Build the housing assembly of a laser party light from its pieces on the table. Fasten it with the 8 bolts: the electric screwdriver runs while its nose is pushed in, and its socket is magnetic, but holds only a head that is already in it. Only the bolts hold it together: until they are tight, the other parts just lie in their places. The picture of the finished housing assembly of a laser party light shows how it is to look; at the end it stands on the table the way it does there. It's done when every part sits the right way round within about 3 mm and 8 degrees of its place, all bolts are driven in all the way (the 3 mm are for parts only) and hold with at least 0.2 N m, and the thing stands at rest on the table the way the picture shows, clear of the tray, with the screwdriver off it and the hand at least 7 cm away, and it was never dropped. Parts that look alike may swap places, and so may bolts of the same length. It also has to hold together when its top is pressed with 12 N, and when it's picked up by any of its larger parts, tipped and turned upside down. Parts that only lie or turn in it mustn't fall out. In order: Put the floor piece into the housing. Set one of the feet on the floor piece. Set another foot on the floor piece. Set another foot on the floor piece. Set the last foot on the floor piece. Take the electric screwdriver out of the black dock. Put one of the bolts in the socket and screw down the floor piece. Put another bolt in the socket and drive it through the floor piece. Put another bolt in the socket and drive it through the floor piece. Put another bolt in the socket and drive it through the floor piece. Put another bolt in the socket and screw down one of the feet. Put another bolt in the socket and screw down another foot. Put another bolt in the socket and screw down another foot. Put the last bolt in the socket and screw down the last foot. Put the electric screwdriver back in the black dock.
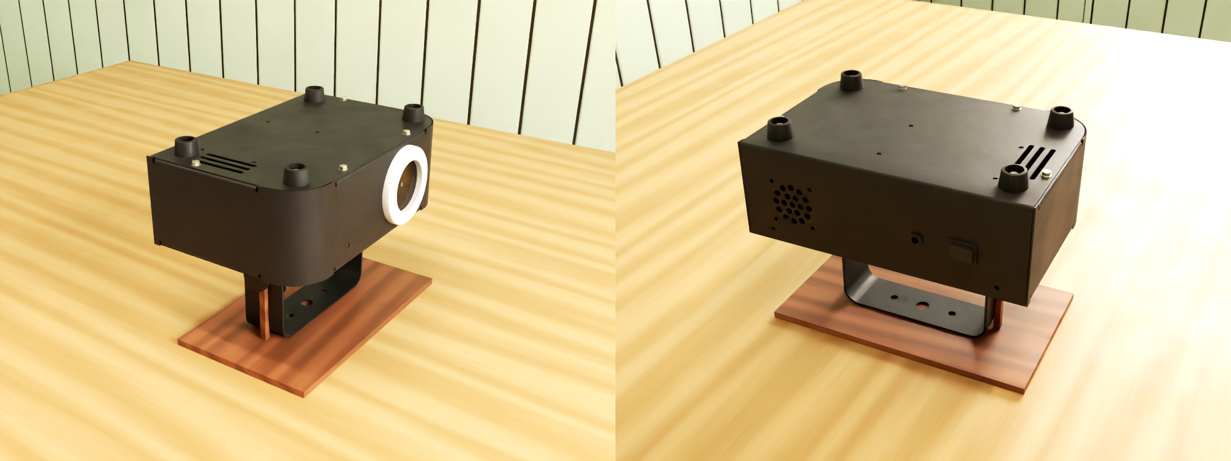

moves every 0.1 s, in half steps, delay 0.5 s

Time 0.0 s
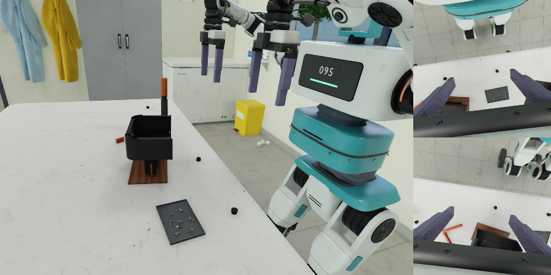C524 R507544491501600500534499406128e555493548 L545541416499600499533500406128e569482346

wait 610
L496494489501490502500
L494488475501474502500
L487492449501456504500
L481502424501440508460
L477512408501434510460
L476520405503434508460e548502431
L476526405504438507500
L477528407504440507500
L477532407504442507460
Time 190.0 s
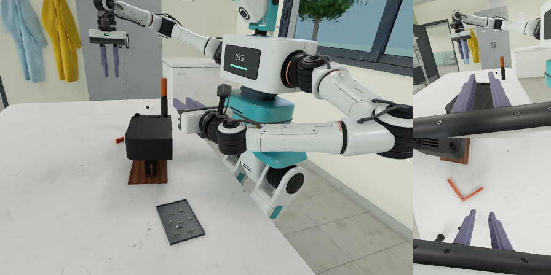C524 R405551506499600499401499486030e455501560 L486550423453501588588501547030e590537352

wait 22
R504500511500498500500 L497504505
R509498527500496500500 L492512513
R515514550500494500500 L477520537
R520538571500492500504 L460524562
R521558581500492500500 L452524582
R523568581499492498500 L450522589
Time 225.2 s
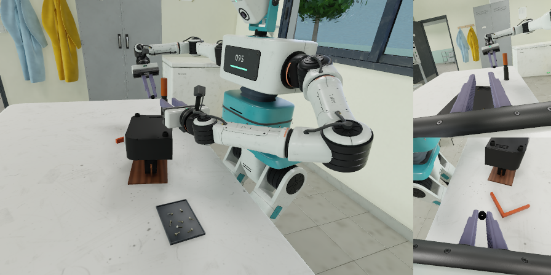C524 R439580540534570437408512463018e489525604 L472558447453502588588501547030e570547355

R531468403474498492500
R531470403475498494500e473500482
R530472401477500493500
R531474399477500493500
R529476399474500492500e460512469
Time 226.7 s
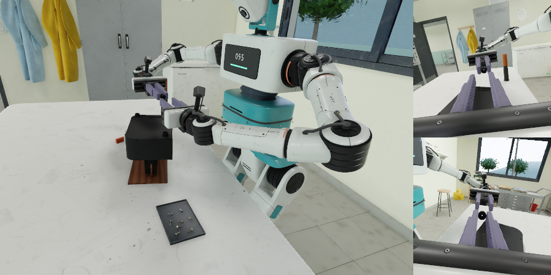C524 R465557460548506412412503452018e465533584 L472558447453502588588501547030e570547355

hold
hold
hold
hold
hold
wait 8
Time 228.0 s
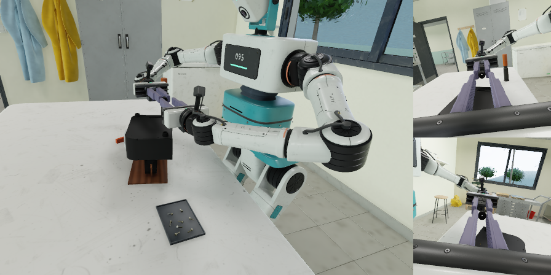C524 R467558453547500412412501453018e462537580 L472558447453502588588501547030e570547355

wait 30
L497500505
L493500511
L491502518
L490502520
L491500518
L493500511
hold
hold
L500500500500500500470
hold
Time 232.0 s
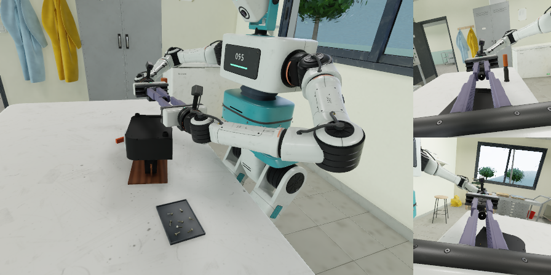C524 R467558453547500412412501453018e462537580 L470558451453502588588501547030e567548356

hold
hold
hold
hold
hold
hold
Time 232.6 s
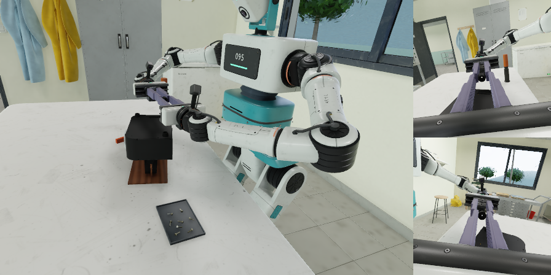C524 R467558453547500412412501453018e462537580 L469558452453502588588501547025e565548356

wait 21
R500500500500500500515
R500500500500500500512
hold
hold
hold
hold
R499500503 L501500497
R494500515503500501500 L502500489496500499500
R486500532506500500500 L506502479489500498500
R481500561517500501500 L502508470473502494500
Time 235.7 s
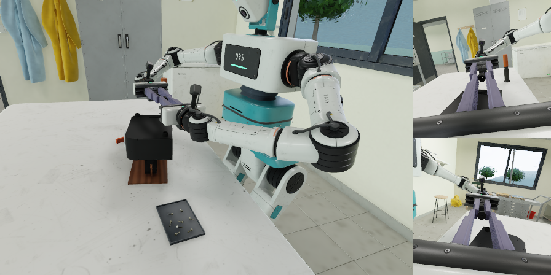C524 R467558453547500412412501453033e462537580 L470558452453502588588501547017e565548356

R476500584528502501532 L493512460455502492500
R476498599536502500500 L480514458446504489500
R481498606540502499500 L469514460441506488500e452368508
R483498607542504500500e559474550 L466516461439508487500
R486498608540504501500 L464516462438508485500e433378540
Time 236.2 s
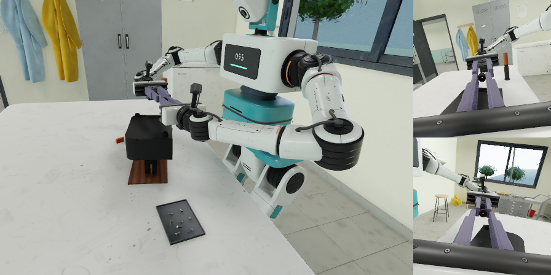C524 R466558457547502412412502453030e464536582 L470558450453505588588502547017e567545355

R486500608540506501500 L463518464440510484500
R484496609539508502500e548494528 L461512465440512484500
R486498608539508502500 L463516466441514482500e421420579
R486498608539508502500e536502518 L464514468441514482500
R487496610539510504500 L464518470443516481500
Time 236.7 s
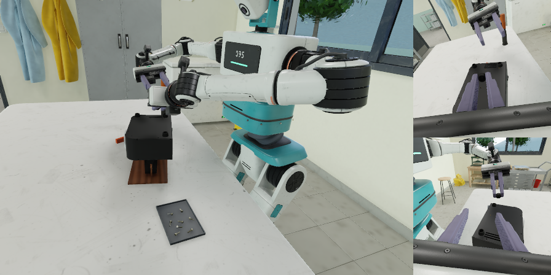C524 R460557483544530416410516459062e478525597 L465561439460550577591515538017e557515355

R487498612539512504500 L466524469444518479500
R487496612539512504500 L470528472448518477500
R487498612540512505500e520504508 L476534479455516479500e430506598
R485498613541514507500 L485532488470510487500
R485498613539514508500 L494526496485506494500
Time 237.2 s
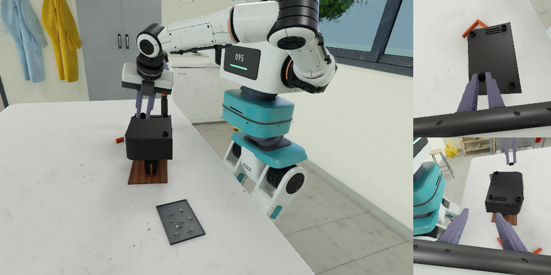C524 R456556513537559429407527474062e492524605 L454565429479589541597515518017e537492374

R488498614539516508500 L499518498495502497500
R488500614539518510500e526488508 L500510500
R486504615540518512500e535472509
R485510611541520514500e543458509 Le502504499
R487520604541520516500e553450505
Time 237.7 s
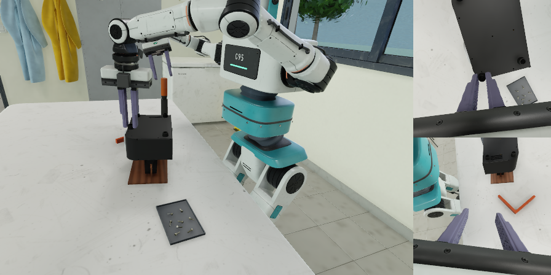C524 R452555544525583451404528497062e499524608 L447572423499600501600501500017e518491399

R488526589537518515500e551448502
R490524558525512513500e541450497
R495524529515508508500e528462495
R499516509
R498506501
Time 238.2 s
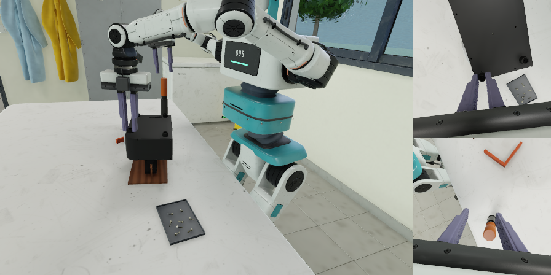C524 R449556574510597480404514523062e509519611 L447575423500600498600499499017e516492400

hold
hold
hold
hold
hold
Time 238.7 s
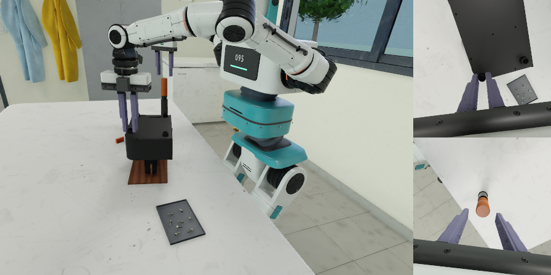C524 R447562588500600500406500535062e518509610 L447575423501600499600499499017e516493400

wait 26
R500504500
R499514498 L499504503
R499528496 L499508504
R499554496 L500512506
R499574496 L500514506
R499586498 L499514504
R500584500 L501512502
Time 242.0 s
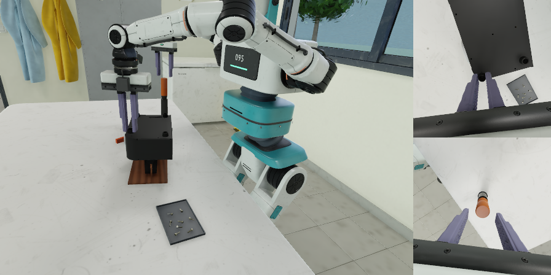C524 R447563588500600500406500535062e518509610 L447575423500600499600500499017e516493400

R500564500
R500540500 L500502500
R500518500
R500506500
hold
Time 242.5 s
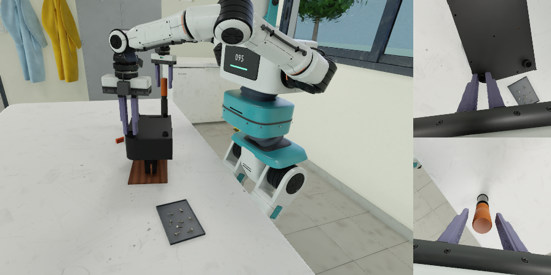C524 R447581587500600500406501535062e518509610 L447578424501600499600499499017e516495400

R500500500500500500460 L500502500500500500515
R500498500500500500460 L500502500500500500513
R500498500500500500460
hold
R497500499500500500460
R499500498500500500464
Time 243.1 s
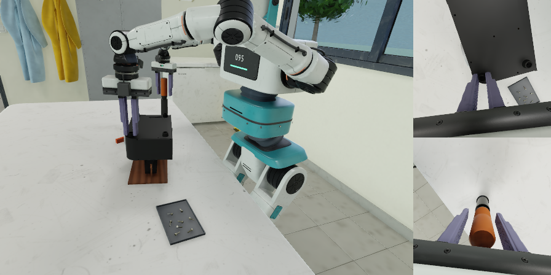C524 R447589587500600500406500535062e517509610 L447578424500600499600500499017e515495400

hold
hold
hold
hold
hold
hold
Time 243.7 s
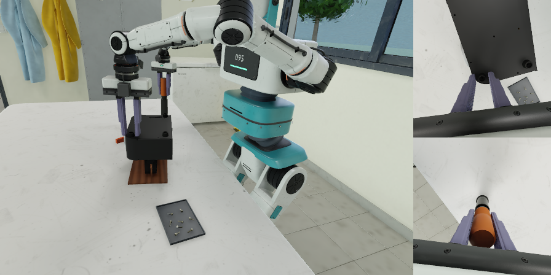C524 R446588587500600500406500535036e517509610 L447579424500600499600500499030e515495400

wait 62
R500498500
R500484500 L500492500
R500464500 L500478500
R500432500e505504503 L503460497500488500500
R500410500 L508448493500470500500
R499404498 L518454485500444500500
R501408497 L528474478502422499479
R498422482493500498500 L535492471502408499500
R495442460484500497500 L539508472502404499500e533482466
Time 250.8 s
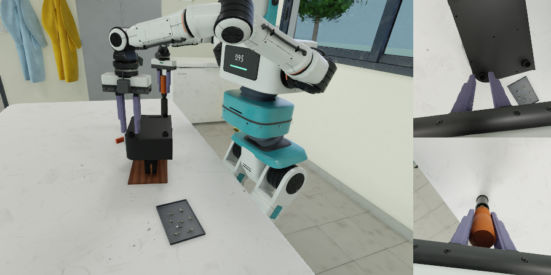C524 R446583587500600500406500535036e518509610 L447575424500600499600500500030e516494400

R487472430471502495500e473498496 L540520469500404500500e530494458
R481494407462504494500 L542528467500406500500e529502454
R481502394459504493500 L542532467502406499500e529508450
R480500391458504493500 L542538467502406499500e528514452
R479492393456504494500 L543542466501406497500e528516452
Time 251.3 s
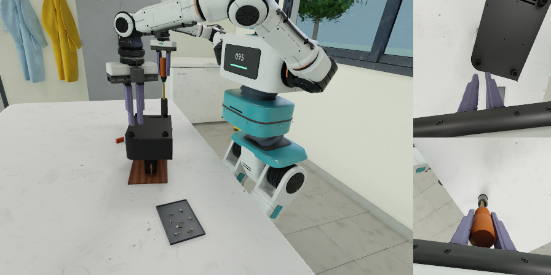C524 R446560584501600496406502535036e517508610 L454568419501600500579499561008e522485397

R480486397456504494500 L544544468501406497500e528522452
R480478397455504492500 L542546469502408499500e528526452
R481470399454504490500 L542550467502408499500e530528456
R477462402454504490500 L542552467501408497500e528530459
R475454407455504492500 L540552468501408497500e528538459
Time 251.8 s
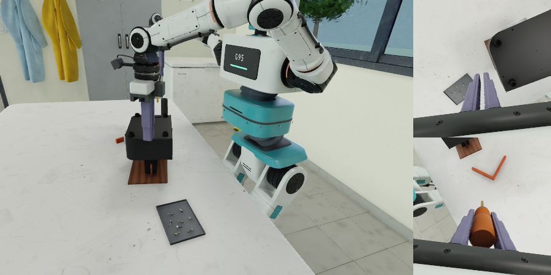C524 R441559558506592461408521534036e507512609 L465576411500600501502499600008e531486384

R476446409455504492500 L540556469501410497500e528544459
R476442411456506489500 L538558470501410497500e530550458
R480442410462506488500 L537560473501410497500e528548465
R484444408470504487500 L535562473501410497500e528548470
R493450405483504487500 L530562477501414497500
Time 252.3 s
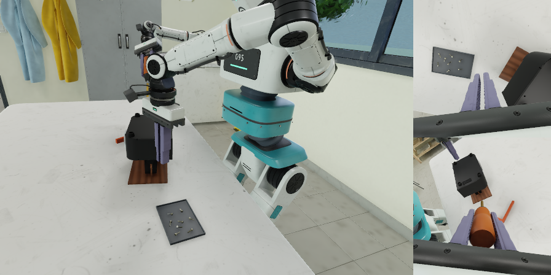C524 R435552531512567427412541524036e498517607 L476590402500600503425497566008e538493372

R503460402496506487500 L523560482502424499500e516544480
R511472401509508489500 L515550489502448499500
R517482399517508488500 L508534493500474500500
R522490402526508489500 L501518497500490500500
R525496405530508490500 L501508502
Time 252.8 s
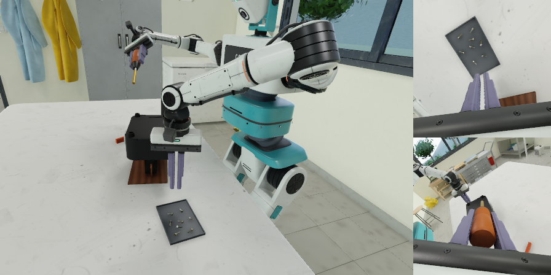C524 R430537506514537408418557511036e488522603 L485606394498600504401499488008e546506362

R529500410537510492500 L500504500
R533504417544512492500
R535500429548514492500e432450394
R536496439551516493500
R538492451554516497500
